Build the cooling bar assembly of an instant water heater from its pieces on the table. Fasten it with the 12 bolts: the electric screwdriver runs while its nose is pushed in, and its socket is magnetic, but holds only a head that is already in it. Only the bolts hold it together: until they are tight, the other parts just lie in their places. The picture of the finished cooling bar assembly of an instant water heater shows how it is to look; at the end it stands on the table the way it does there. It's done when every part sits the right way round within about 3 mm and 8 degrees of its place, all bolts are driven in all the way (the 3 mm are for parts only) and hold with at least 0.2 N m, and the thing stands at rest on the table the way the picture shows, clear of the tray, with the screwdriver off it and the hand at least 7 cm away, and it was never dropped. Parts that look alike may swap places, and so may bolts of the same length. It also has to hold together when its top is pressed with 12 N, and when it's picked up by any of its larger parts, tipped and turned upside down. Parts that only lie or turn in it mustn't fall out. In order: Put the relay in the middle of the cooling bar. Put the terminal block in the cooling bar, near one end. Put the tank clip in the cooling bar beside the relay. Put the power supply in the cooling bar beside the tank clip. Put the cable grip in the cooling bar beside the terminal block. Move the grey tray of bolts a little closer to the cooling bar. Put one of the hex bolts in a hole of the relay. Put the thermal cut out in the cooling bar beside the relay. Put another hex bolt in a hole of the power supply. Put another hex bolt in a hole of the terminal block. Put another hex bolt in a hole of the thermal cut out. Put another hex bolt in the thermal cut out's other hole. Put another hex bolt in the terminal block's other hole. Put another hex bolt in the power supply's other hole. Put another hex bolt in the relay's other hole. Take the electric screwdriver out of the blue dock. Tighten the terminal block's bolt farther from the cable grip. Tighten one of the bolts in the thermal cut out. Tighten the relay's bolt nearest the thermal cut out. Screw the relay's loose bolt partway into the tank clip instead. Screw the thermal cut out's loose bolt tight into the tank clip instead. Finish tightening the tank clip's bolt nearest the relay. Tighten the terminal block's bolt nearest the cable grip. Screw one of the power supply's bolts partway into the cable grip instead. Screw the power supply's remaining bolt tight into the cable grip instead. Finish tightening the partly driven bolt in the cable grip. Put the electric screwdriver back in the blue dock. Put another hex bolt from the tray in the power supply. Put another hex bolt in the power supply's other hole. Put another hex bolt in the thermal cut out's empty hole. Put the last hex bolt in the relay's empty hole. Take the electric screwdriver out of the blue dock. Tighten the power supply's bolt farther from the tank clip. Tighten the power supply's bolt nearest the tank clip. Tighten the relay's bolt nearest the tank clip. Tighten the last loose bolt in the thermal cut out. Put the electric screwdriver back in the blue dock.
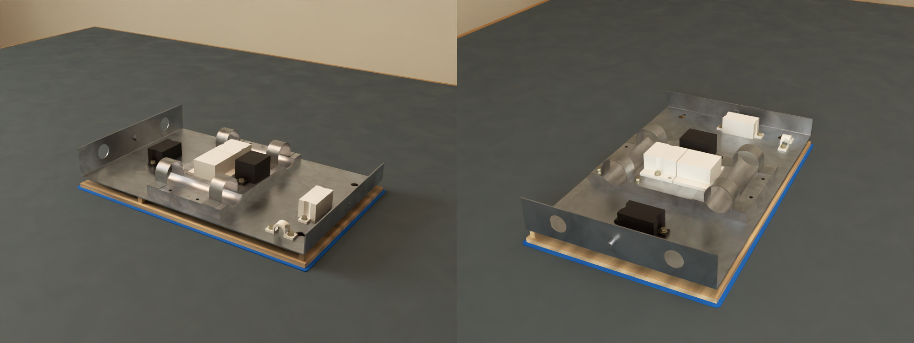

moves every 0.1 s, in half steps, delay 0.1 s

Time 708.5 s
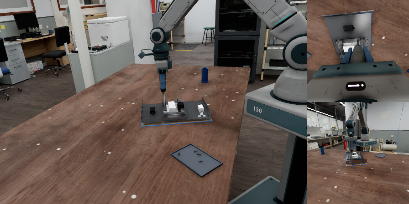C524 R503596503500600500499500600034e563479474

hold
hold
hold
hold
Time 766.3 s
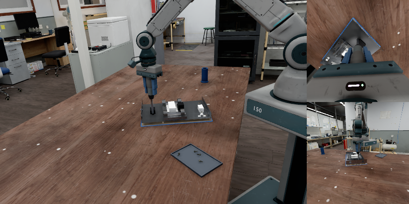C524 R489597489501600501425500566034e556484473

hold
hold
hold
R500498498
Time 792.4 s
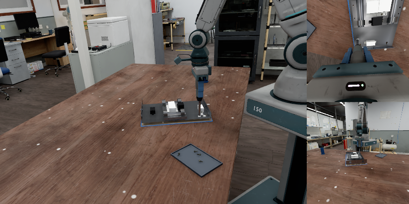C524 R540598475501600500499500600034e580463458

hold
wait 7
R500496500
R498482500
R498466500
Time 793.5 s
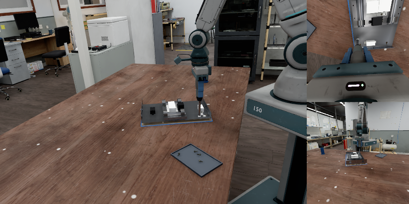C524 R540597475501600500499500600034e581463458

R498450500
R484450505
R463458516
R441474529
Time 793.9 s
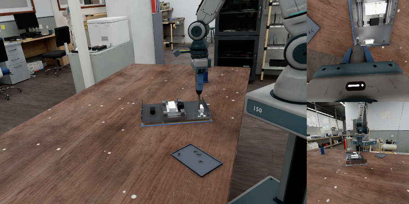C524 R539589476501600500499500600034e587460454

R426490540
R416498544
R412500546e450534536
R412498546
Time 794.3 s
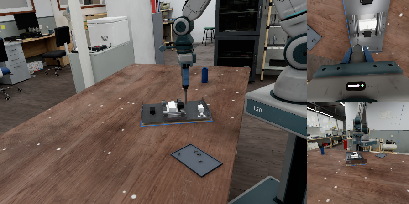C524 R524585483502600499499501600034e579463458

R410498548
R408498546
R410500542
R420500538
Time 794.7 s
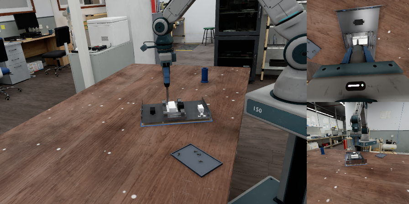C524 R505585493502600499499501600034e568472466

R432502533
R451510524
R471520513
R484524505
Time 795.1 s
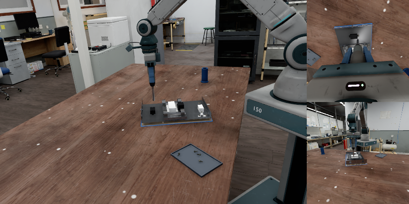C524 R490587500502600499499501600034e558482470

R494522500
R498514498
hold
R500500500
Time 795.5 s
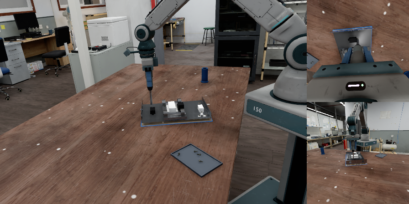C524 R488591501501600500499500600034e555485471

hold
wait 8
R500498502500500498500
R498500504496500496500
R494502506494500494500
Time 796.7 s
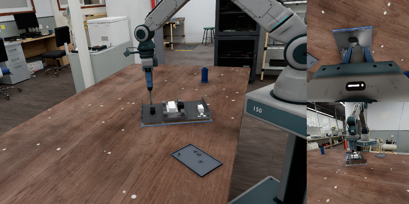C524 R488592501502600499499501600034e555485471

R492502508494500494500
R494502506494500492500
R496502506494500492500
R496504506494500494500
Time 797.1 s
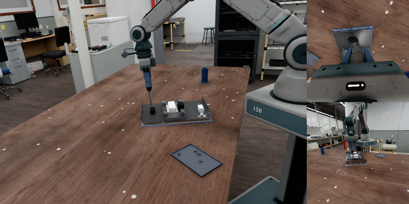C524 R487592502507600494499506600034e552489474

R494502506494500494500
R494502506494500492500
R494504506494500494500
R496506506494500494500
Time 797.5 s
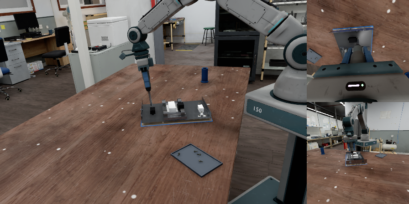C524 R485593504512599490500510599034e550494477

R496504504494500494500
R498506502494500494500
R500508502
R502510502
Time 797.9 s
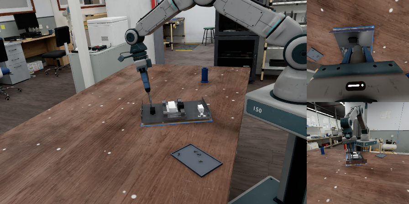C524 R485595505516598485500515599034e547499479

R502508498
R502506498
R502506498
R502508500
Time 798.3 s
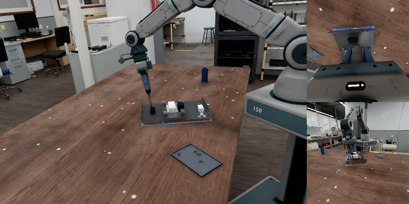C524 R485597505516598485500515599034e547500479

R502508498
hold
hold
hold
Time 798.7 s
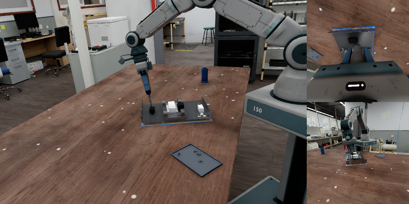C524 R485598504516598485500515599034e547500479

R502504500504500500500
R506502498506500504500
R508500496508500506500
R510500496508500508500
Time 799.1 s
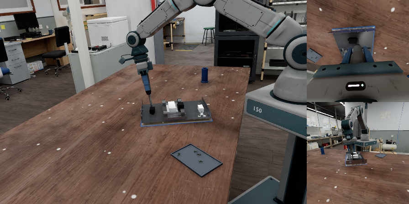C524 R486597504514598487500513599034e547499479

R508502496508500506500
R508502496508500506500
R508500496508500506500
R508500496508500506500
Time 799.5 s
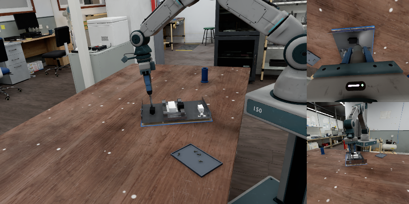C524 R487597502508599492500508600034e550493476

R508500494508498506500
R508500494508498506500
R508500496508500506500
R508498496508500506500
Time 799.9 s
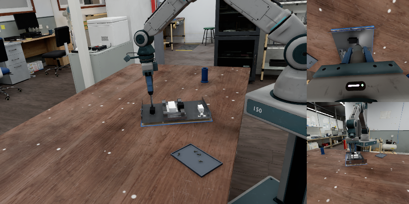C524 R489597501503600497499503600034e553489473

R506498498504488504500
R502498498502472502500
R500498500500464500500
R500498502502462500500
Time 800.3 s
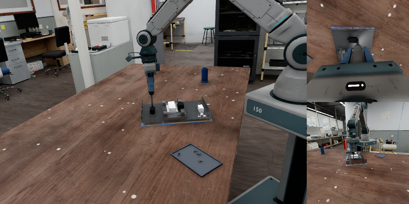C524 R489597500500600500486500599034e555486472

R500498500502462500500
R502500500500462500500
R502500500500464498500
R500500500500464498500
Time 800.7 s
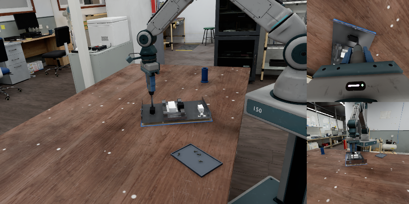C524 R489597500500600500459500591034e556486475

R500500500502462500500
R502500500502462500500
R502500500500462500500
R500500500500464498500
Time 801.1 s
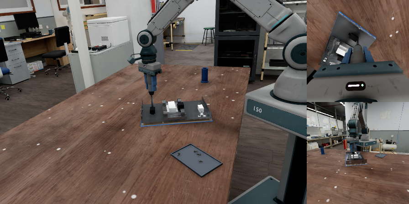C524 R489597500500600501435499576034e557486477

R500500500500476498500
hold
hold
hold
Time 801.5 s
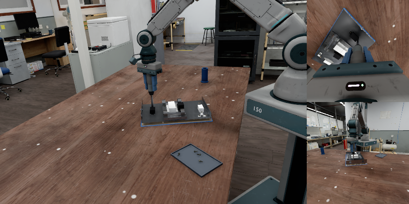C524 R489597500500600500425500566034e557487478

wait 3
R502498500
hold
R500496500
hold
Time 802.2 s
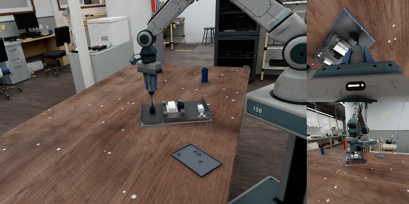C524 R489597500500600500425500566034e557487478

R500494500
R500494500
R500494500
hold
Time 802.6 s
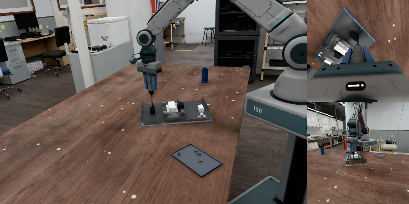C524 R489596501501600501425500566034e557487478

R500496500
hold
hold
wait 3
R500488502
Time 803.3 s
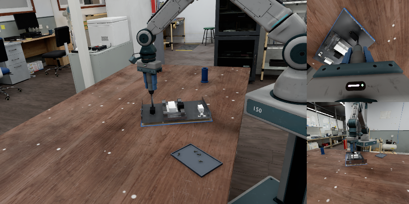C524 R489596501501600501425500566034e558487478

R500474502e512490503
R500454502500508500500
R506442500500520500500
R529448487500526500500
